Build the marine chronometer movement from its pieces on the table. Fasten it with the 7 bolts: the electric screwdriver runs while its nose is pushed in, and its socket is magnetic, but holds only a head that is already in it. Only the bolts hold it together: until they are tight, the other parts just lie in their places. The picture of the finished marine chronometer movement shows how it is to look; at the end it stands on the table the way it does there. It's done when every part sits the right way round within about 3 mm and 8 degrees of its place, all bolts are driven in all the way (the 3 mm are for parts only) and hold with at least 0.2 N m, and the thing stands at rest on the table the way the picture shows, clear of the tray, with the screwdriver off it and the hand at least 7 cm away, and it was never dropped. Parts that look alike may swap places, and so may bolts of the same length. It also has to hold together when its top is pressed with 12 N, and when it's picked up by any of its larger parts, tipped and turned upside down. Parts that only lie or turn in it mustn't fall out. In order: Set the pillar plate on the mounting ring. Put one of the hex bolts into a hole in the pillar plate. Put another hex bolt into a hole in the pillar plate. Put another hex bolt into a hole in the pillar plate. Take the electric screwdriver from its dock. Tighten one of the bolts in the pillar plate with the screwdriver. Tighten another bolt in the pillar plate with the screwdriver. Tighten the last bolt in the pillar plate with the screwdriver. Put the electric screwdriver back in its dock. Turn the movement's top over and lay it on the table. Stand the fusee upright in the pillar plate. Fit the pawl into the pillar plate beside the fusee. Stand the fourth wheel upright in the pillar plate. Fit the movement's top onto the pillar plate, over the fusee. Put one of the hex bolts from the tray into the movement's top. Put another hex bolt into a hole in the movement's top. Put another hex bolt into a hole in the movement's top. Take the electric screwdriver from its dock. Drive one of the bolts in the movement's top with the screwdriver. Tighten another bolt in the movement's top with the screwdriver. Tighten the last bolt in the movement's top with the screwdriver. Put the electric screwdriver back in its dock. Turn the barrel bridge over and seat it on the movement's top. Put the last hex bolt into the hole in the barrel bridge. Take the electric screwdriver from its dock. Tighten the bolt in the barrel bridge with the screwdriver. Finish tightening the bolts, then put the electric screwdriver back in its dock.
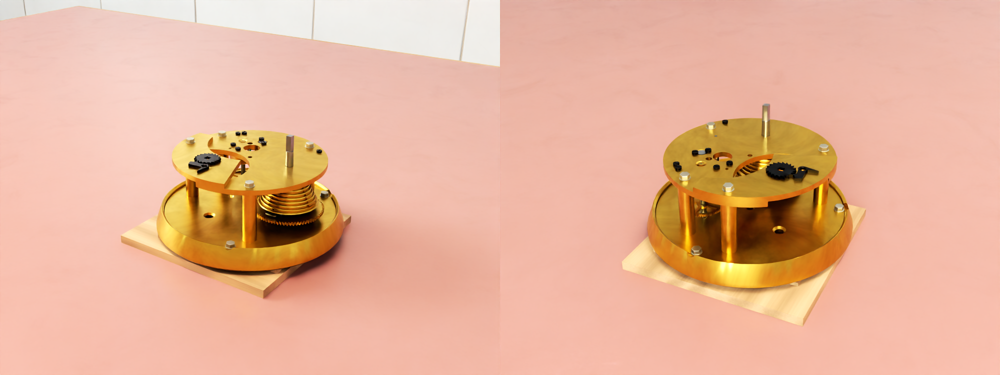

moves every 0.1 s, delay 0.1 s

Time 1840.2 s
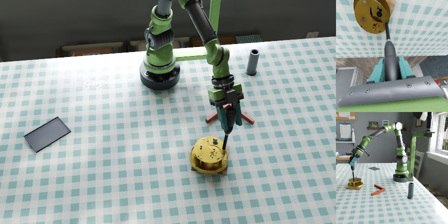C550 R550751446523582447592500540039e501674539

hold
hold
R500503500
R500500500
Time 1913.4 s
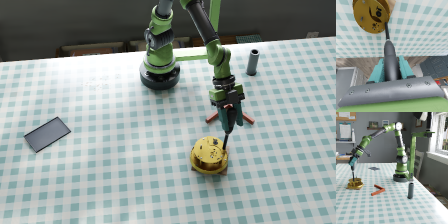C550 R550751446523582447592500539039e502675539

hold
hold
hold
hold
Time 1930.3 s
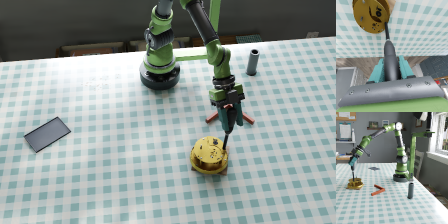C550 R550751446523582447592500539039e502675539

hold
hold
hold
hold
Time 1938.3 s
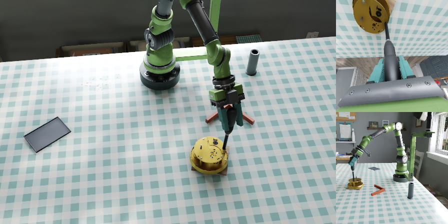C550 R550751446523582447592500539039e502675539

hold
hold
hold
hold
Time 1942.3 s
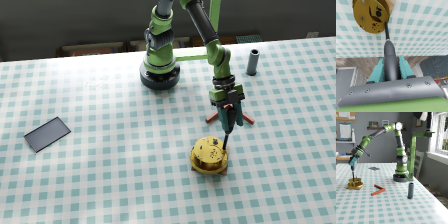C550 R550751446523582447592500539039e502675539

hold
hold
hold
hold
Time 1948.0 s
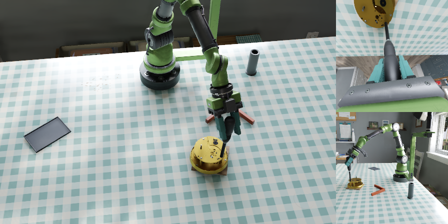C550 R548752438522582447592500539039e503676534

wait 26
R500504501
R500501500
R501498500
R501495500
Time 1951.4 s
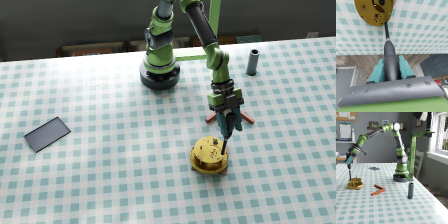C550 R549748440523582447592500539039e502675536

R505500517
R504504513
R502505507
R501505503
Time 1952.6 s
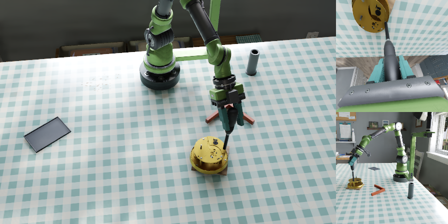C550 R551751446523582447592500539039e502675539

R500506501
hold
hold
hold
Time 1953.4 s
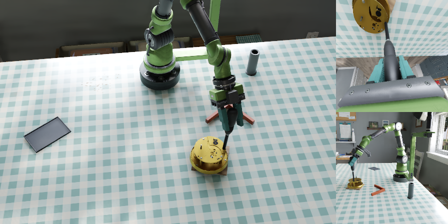C550 R551751446523582447592500540039e502675539

hold
R500501500
R500500500
R500500501
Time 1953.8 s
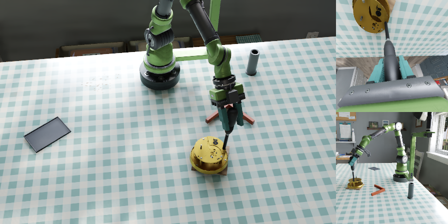C550 R551751446523582447592500540039e502675539

R500500501
hold
R500501500
R500502500
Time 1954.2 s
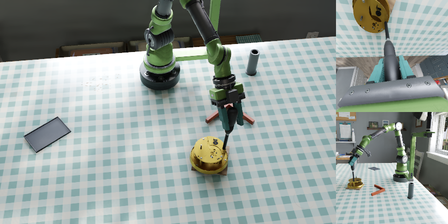C550 R551751446523581447592500540039e502675539

R500503500
R500504500
R500505500
R500505500
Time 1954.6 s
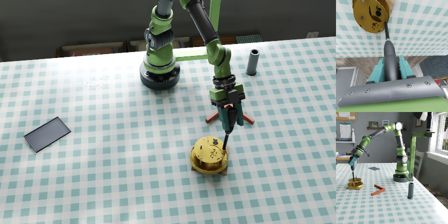C550 R551751446523582447592500539039e502675539

R500505500
hold
hold
hold
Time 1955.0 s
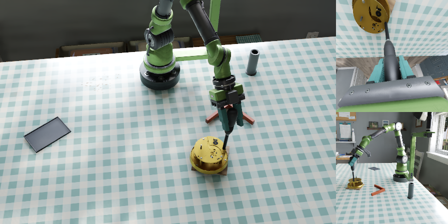C550 R551752446523582447592500540039e502675539

hold
hold
hold
hold
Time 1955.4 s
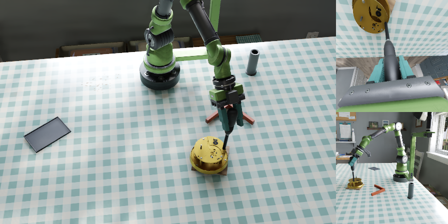C550 R551752446523582447592500540039e502675539

hold
hold
hold
hold
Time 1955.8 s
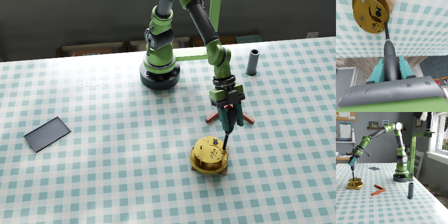C550 R551752446523582447592500540039e502675539

hold
hold
hold
hold
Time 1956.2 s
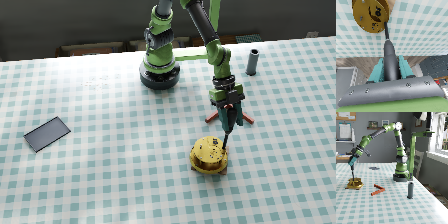C550 R551752446523582447592500539039e502675539

hold
hold
hold
hold
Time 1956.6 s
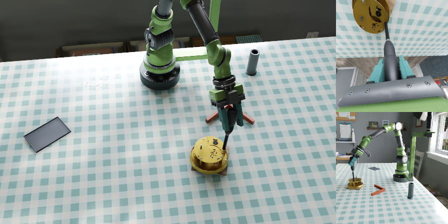C550 R551752446523582447592500539039e502675539

hold
hold
hold
hold
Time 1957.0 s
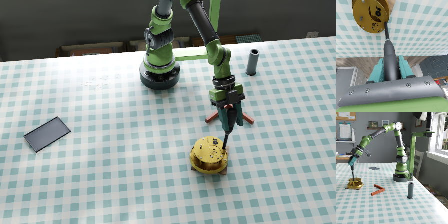C550 R551752446523582447592500539039e502675539

hold
hold
hold
hold
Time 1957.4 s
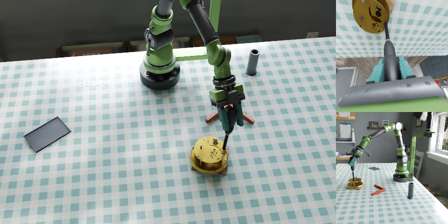C550 R551752446523582447592500539039e502675539

hold
hold
hold
hold
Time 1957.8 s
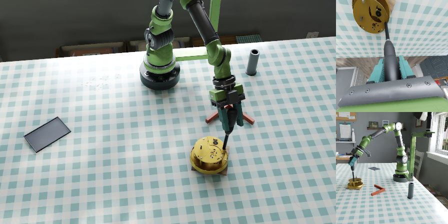C550 R551752446523582447592500539039e502675539

hold
hold
hold
hold
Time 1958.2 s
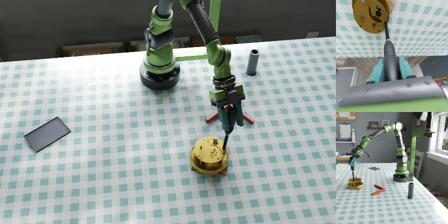C550 R551752446523582447592500539039e502675539

hold
hold
hold
hold
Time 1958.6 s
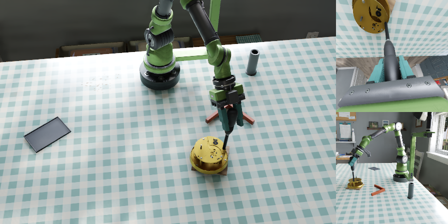C550 R551752446523582447592500539039e502675539

hold
hold
hold
hold
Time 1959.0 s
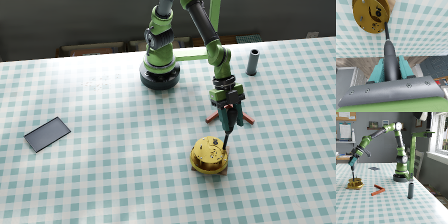C550 R551752446523582447592500539039e502675539

hold
hold
hold
hold
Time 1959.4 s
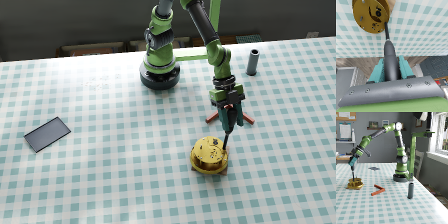C550 R551752446523582447592500539039e502675539

hold
hold
hold
hold
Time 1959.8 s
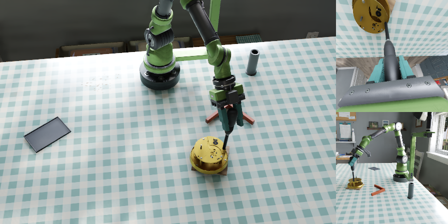C550 R551752446523582447592500539039e502675539

hold
hold
hold
hold
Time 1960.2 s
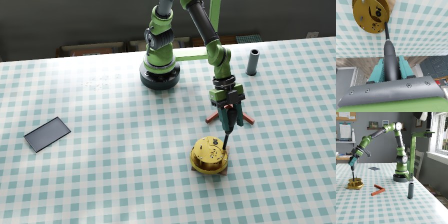C550 R551752446523582447592500539039e502675539

hold
hold
hold
hold
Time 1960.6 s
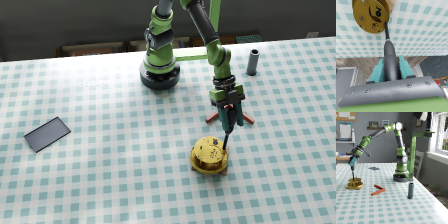C550 R551752446523582447592500539039e502675539

hold
hold
hold
hold
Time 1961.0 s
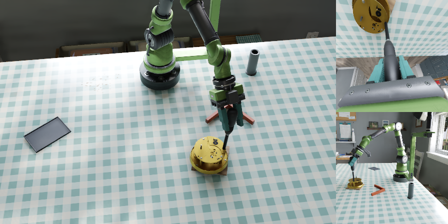C550 R551752446523582447592500539039e502675539

hold
hold
hold
hold
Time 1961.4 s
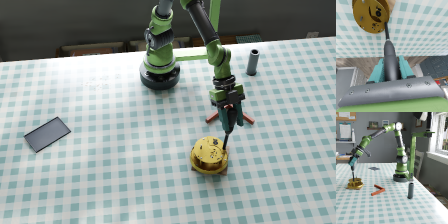C550 R551752446523582447592500539039e502675539

hold
hold
hold
hold
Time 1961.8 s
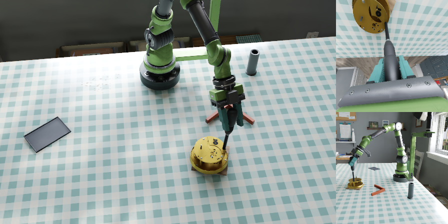C550 R551752446523582447592500539039e502675539

hold
hold
hold
hold
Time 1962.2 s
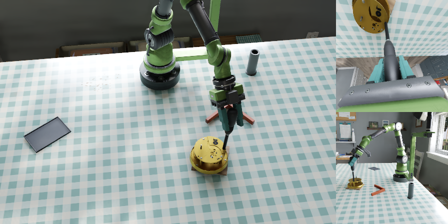C550 R551752446523582447592500539039e502675539

hold
hold
hold
hold
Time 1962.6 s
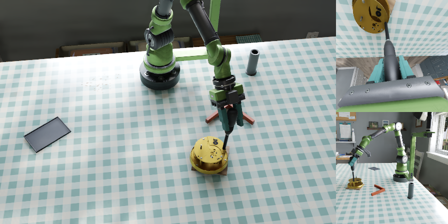C550 R551752446523582447592500539039e502675539

hold
hold
hold
hold
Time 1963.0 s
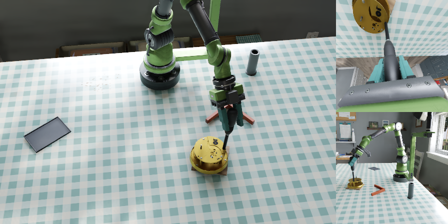C550 R551752446523582447592500539039e502675539

hold
hold
hold
hold
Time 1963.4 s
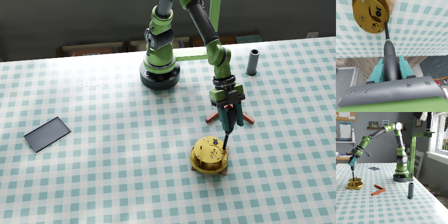C550 R551752446523582447592500539039e502675539

hold
hold
hold
hold
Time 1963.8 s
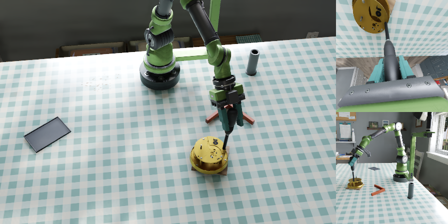C550 R551752446523582447592500539039e502675539

hold
hold
hold
hold
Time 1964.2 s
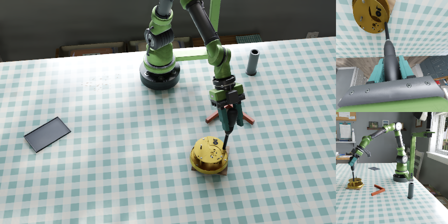C550 R551752446523582447592500539039e502675539

hold
hold
hold
hold
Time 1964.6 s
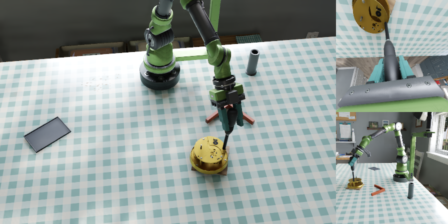C550 R551752446523582447592500539039e502675539

hold
hold
hold
hold
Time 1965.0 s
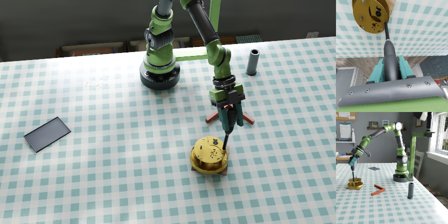C550 R551752446523582447592500539039e502675539

hold
hold
hold
hold
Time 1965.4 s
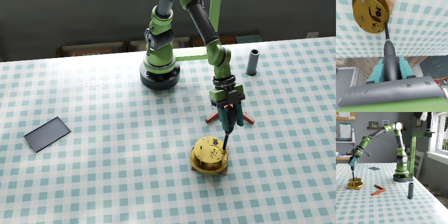C550 R551752446523582447592500539039e502675539

hold
hold
hold
hold
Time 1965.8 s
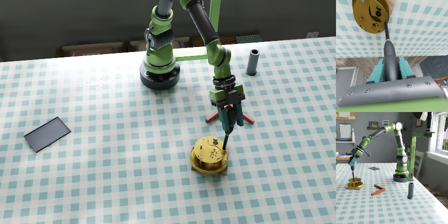C550 R551752446523582447592500539039e502675539

hold
hold
hold
hold
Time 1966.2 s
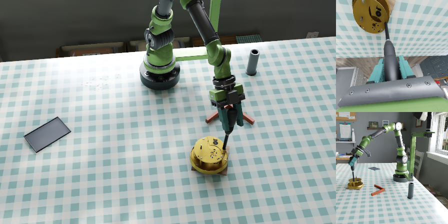C550 R551752446523582447592500539039e502675539

hold
hold
hold
hold
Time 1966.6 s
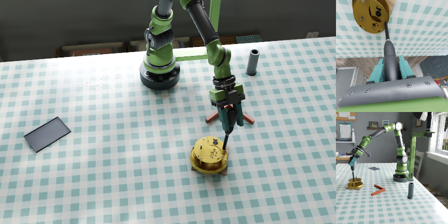C550 R551752446523582447592500539039e502675539

hold
hold
hold
hold
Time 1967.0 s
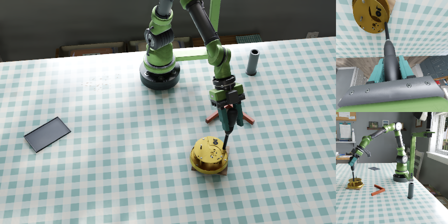C550 R551752446523582447592500539039e502675539

hold
hold
hold
hold
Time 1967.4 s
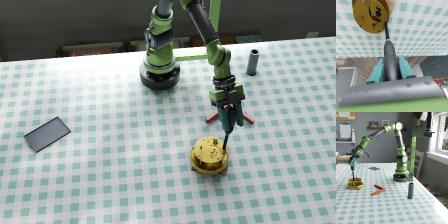C550 R551752446523582447592500539039e502675539

hold
hold
hold
hold
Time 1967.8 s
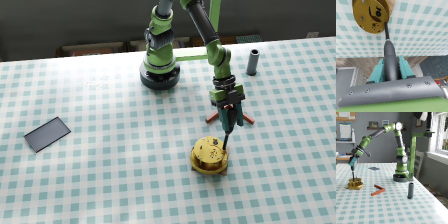C550 R551752446523582447592500539039e502675539

hold
hold
hold
hold
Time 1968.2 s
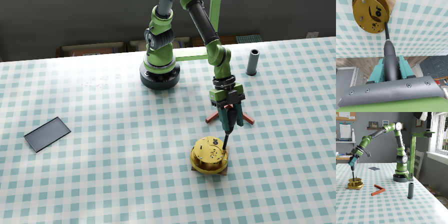C550 R551752446523582447592500539039e502675539

hold
hold
hold
hold
